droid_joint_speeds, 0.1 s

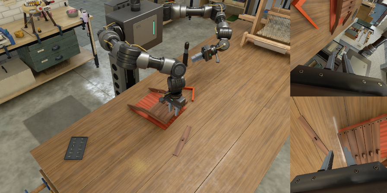R joints 104 26 -118 88 -69 14 62, 579 -244 124, 0 0 -100, -100 2 0, 34. L joints 91 48 -105 102 -37 60 -35, 420 157 213, -52 -77 -36, 1 -43 91, 22. Torso joints 687. Base. Camera 1085 -961 1008, -53 53 -66, 72 70 -3

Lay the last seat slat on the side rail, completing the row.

[-0.16, -0.21, -0.06, -0.87, -0.02, 0.19, 0.98, 0.69, -0.02, -0.01, -0.03, -0.03, 0.00, 0.00, -0.05, 0.80, 0.019, 0.000, 0.000, 0.00]
